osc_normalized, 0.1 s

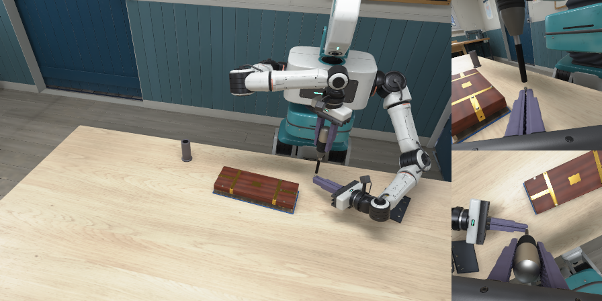R 350 1 229, -1 1 -100, -62 -78 0, 37. L 357 10 65, -64 -73 -24, -75 66 0, 2. Base. Camera 1331 -130 938, -76 -17 -62, -22 97 0

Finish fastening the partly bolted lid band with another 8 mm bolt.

[0.000, 0.000, 0.000, 0.000, 0.000, 0.000, 1.00, 0.000, 0.002, 0.021, 0.000, 0.000, 0.000, 1.00, 0.000, 0.000, 0.000]
